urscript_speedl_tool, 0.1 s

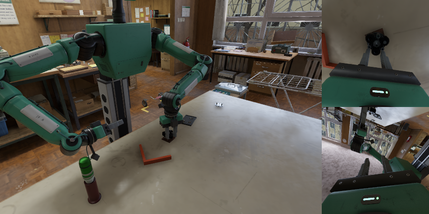R -200 418 683, 69 1 73, -63 50 59, 37. L 45 560 780, 1 100 -1, 92 -1 39, 33. Base. Camera 602, -1 45 89, 100 2 0

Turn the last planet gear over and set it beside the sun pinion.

speedl(in_tool([0.000, 0.000, 0.000, 0.00, 0.00, 0.00]), a=5) # right
rq_move(170) # right
speedl(in_tool([0.007, 0.002, -0.006, 0.00, 0.00, 0.00]), a=5) # left
rq_move(163) # left
set_base([0.000, 0.000, 0.00])
